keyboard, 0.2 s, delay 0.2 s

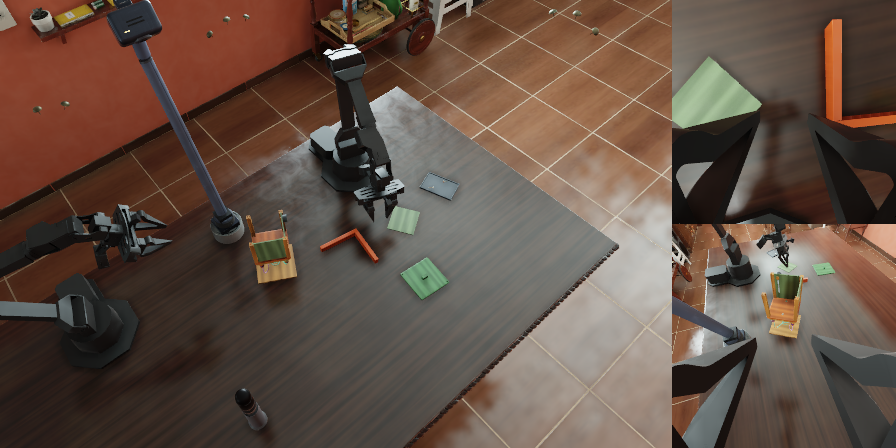R -452 993 671, 71 63 33, 42 -1 -91, 50. L 97 1248 900, 2 97 -25, -93 -8 -37, 44. Camera 1317, -3 82 57, 100 3 0

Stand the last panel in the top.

L> a4 r1 w7 i3 q5 j6
